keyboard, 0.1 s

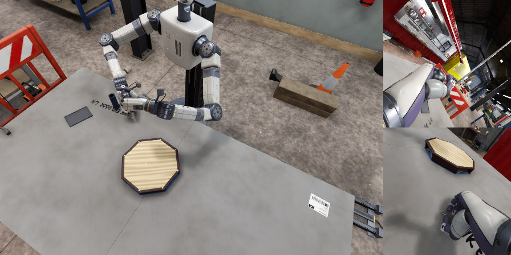R -316 1047 758, 20 98 3, 14 0 -99, 4, tips 18 33 106, 18 61 107, 6 44 74, -10 40 66, -22 39 59. L -283 635 600, -66 -8 75, 74 14 66, 0, tips 36 -63 103, 20 -36 70, 5 -34 70, -9 -30 65, -22 -29 64. Base. Camera 1048, 4 84 54, 100 -5 0

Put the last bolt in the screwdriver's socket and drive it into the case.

-
